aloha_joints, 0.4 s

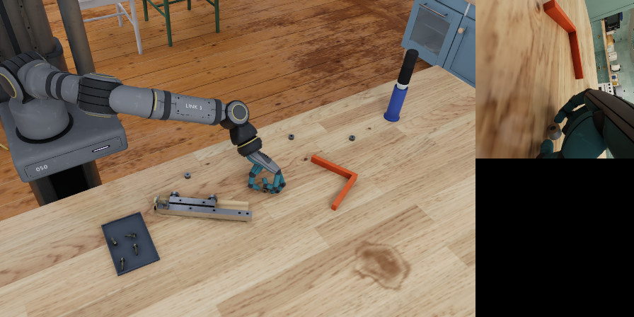R joints -24 77 58 63 -111 57 47, 504 436 1, 33 -32 -89, 71 71 0, 16, tips 14 19 90, 14 59 92, 5 36 62. Torso joints 467. Base. Camera 1115 5 846, -62 36 -70, 49 87 1
[-0.412, 1.338, 1.008, 1.108, -1.939, 0.997, 0.824, 0.20, 0.014, 0.019, 0.090, 0.014, 0.059, 0.092, 0.005, 0.036, 0.062, 0.467, 0.000, 0.000, 0.000]

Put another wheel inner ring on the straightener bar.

[-0.235, 1.366, 1.141, 1.154, -1.761, 0.820, 0.752, 0.20, 0.014, 0.020, 0.091, 0.014, 0.059, 0.092, 0.005, 0.036, 0.062, 0.467, 0.000, 0.000, 0.000]
